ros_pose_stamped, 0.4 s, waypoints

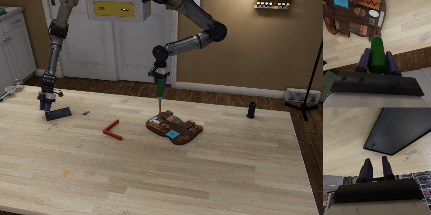R 182 -464 811, 45 -11 -89, 22 98 -1, 26. L 61 228 1002, 1 -1 -100, -46 -89 0, 37. Base. Camera 1520 552 1780, -83 -18 -53, -21 98 0
right_pose: {position: {x: 0.1818, y: -0.4644, z: 0.8107}, orientation: {x: 0.106, y: 0.965, z: -0.029, w: 0.237}}
right_gripper: {position: 0.0261}
left_pose: {position: {x: 0.0608, y: 0.2279, z: 1.0022}, orientation: {x: 0.971, y: -0.237, z: 0.006, w: 0.002}}
left_gripper: {position: 0.0368}
base: {forward: 0.0000, left: 0.0000, turn_left: 0.000}

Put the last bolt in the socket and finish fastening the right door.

right_pose: {position: {x: 0.1814, y: -0.4647, z: 0.8067}, orientation: {x: 0.098, y: 0.966, z: -0.027, w: 0.237}}
right_gripper: {position: 0.0081}
left_pose: {position: {x: 0.0603, y: 0.2278, z: 1.0022}, orientation: {x: 0.972, y: -0.236, z: 0.007, w: 0.001}}
left_gripper: {position: 0.0000}
